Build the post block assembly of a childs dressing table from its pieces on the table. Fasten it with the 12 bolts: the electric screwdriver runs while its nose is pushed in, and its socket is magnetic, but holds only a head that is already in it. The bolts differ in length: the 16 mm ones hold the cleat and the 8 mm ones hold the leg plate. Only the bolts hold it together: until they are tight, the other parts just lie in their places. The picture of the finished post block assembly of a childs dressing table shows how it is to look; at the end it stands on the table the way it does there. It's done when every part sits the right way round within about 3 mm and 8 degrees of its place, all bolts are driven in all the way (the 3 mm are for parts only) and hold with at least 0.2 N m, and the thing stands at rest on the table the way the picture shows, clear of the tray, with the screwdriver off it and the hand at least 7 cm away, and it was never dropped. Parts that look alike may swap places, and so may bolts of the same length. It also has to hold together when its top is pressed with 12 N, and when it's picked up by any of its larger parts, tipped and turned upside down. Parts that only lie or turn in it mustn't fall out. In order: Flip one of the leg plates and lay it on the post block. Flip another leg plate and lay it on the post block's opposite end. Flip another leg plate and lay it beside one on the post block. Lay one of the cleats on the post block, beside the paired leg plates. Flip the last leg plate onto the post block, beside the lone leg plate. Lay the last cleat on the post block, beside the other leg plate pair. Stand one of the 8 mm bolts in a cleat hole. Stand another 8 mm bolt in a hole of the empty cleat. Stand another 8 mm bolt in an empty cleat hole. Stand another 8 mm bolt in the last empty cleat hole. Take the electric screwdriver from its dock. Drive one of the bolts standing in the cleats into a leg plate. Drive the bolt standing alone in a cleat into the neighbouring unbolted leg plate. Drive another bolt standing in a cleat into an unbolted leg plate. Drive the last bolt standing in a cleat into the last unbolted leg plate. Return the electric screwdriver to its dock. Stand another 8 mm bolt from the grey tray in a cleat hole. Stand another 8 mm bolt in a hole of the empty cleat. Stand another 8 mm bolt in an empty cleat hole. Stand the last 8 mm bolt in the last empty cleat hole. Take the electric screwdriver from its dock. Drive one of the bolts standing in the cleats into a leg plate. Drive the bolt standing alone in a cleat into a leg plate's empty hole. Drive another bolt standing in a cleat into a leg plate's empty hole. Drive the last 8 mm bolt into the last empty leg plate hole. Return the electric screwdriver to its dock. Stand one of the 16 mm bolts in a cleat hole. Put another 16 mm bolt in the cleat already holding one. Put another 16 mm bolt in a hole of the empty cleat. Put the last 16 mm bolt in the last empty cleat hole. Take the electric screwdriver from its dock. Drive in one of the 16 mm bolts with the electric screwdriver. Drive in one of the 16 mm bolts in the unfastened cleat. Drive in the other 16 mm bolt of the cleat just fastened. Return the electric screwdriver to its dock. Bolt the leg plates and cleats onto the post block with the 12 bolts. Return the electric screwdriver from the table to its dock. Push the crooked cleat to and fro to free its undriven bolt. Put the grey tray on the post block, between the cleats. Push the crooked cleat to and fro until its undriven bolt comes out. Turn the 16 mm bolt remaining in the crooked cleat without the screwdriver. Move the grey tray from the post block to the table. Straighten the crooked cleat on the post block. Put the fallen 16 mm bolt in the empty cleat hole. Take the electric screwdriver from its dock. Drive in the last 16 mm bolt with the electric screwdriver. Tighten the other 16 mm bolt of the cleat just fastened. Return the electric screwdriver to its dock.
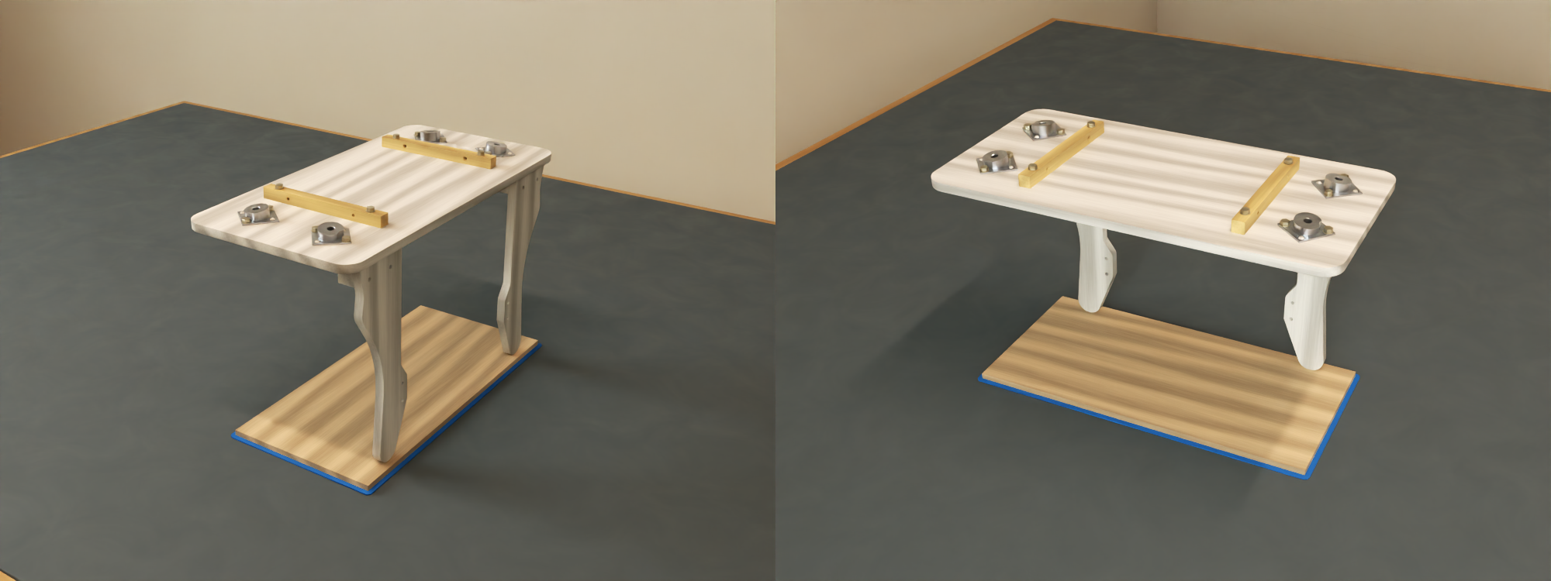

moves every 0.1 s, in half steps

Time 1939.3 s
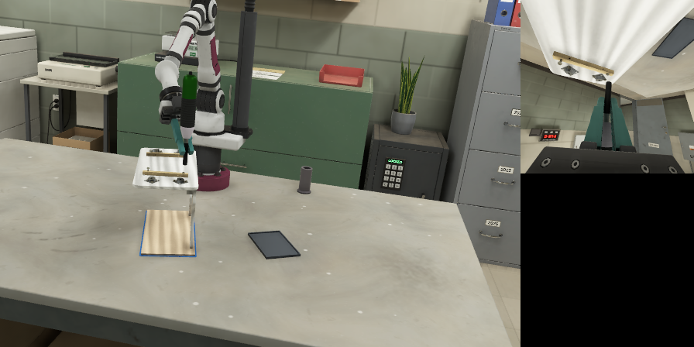C519 R463603584532564430591500542010

R500510500
R500504500
hold
R498500501
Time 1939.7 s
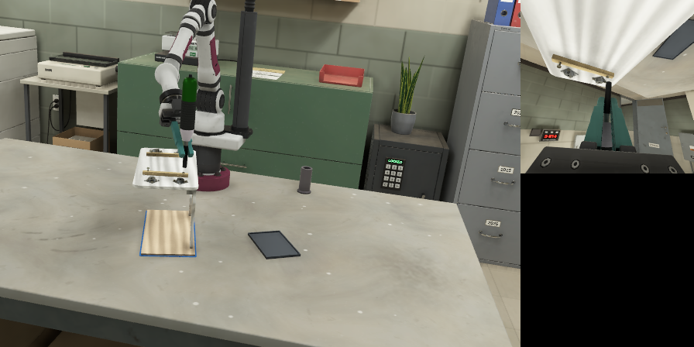C519 R463604584532564430591500542010

hold
R500498500
hold
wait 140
R500500500
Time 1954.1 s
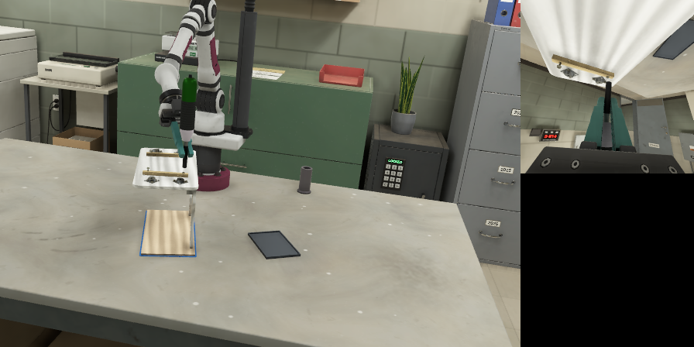C519 R463604584532564430591500542010

R499500498
R498502497
R498504497
R498506497
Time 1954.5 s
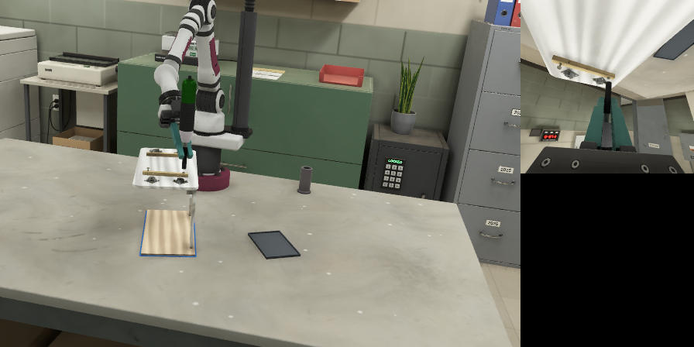C519 R463605583532564430591500542010

R499506498
R500504500
R500502500
hold
